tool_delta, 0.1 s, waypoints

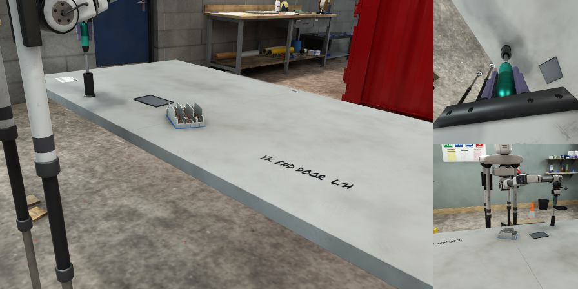R -531 204 1588, -1 100 0, 87 1 49, 30. Base. Camera 1210, 2 38 92, 100 -4 0

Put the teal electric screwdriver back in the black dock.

R500500550499501500470 B500500500
